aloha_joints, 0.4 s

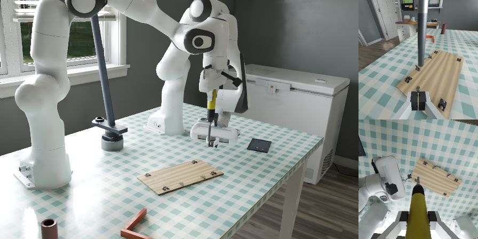R joints 32 10 20 111 -4 60 43, 438 101 307, 1 1 -100, 17 -98 -1, 29. L joints -14 20 23 155 116 64 3, 426 146 94, 33 -90 -28, -94 -34 -1, 2. Camera 1085 -1031 635, -55 78 -31, 81 59 5
[-0.246, 0.346, 0.399, 2.700, 2.021, 1.112, 0.049, 0.02, 0.558, 0.171, 0.345, 1.929, -0.073, 1.044, 0.758, 0.37]

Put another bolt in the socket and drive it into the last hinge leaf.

[-0.332, 0.384, 0.538, 2.668, 2.071, 1.065, 0.033, 0.00, 0.558, 0.170, 0.345, 1.928, -0.073, 1.047, 0.758, 0.00]
